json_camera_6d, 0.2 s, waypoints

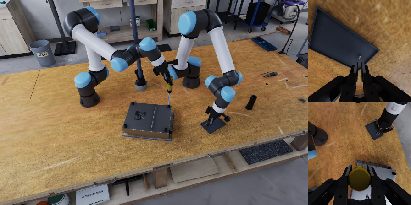R 98 -136 1157, 48 61 63, 5 69 -72, 36. L 356 130 1234, -17 65 74, -40 64 -65, 8. Camera 999, -2 -73 -69
{"right": {"position": [0.098, -0.136, 1.157], "rotation": [0.874, -0.379, -0.305, 0.050, 0.694, -0.718], "gripper": 0.036}, "left": {"position": [0.356, 0.130, 1.234], "rotation": [0.901, 0.407, -0.152, -0.401, 0.643, -0.652], "gripper": 0.008}}

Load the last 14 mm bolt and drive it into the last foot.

{"right": {"position": [0.097, -0.130, 1.163], "rotation": [0.874, -0.378, -0.305, 0.050, 0.694, -0.718], "gripper": 0.026}, "left": {"position": [0.355, 0.135, 1.239], "rotation": [0.901, 0.407, -0.152, -0.401, 0.643, -0.652], "gripper": 0.009}}
